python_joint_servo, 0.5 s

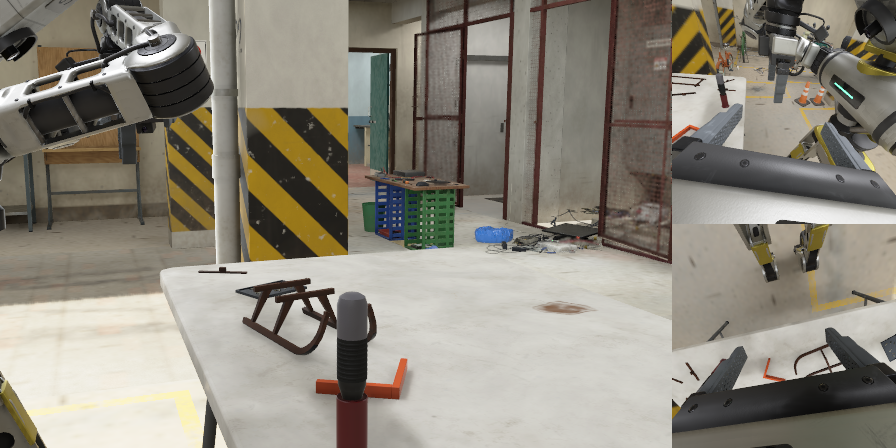R joints 104 27 -65 123 -62 108 -77, 270 -73 374, 0 0 -100, 0 100 0, 110. L joints 79 74 -64 123 -20 63 -68, 292 112 419, -26 -93 -25, -96 28 -6, 110. Torso joints 416. Base. Camera 214 -1250 447, 32 93 -16, 95 -32 0
right.servo_j([1.814, 0.473, -1.139, 2.140, -1.075, 1.885, -1.344])
right.gripper.move(0.110)
left.servo_j([1.376, 1.294, -1.121, 2.155, -0.343, 1.092, -1.194])
left.gripper.move(0.110)
torso.move(0.416)
base.move(0.000, 0.000, 0.000)

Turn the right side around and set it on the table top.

right.servo_j([1.793, 0.478, -1.152, 2.161, -1.099, 1.870, -1.341])
left.servo_j([1.553, 1.177, -1.283, 2.156, -0.860, 1.414, -1.356])
torso.move(0.426)
